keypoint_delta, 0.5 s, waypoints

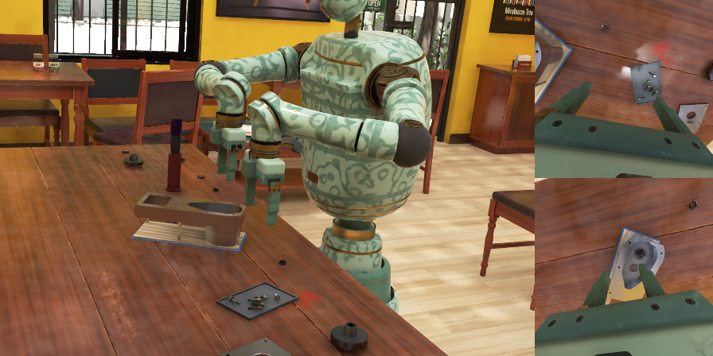R -64 496 1680, 0 100 -1, 41 -1 -91, 51. L 25 492 1408, 0 100 0, 40 0 -92, 110. Base. Camera 1423, 2 29 96, 100 -8 0

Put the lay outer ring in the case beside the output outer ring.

R451460679500500501500500501 L500500501500499499500500499 B500500500
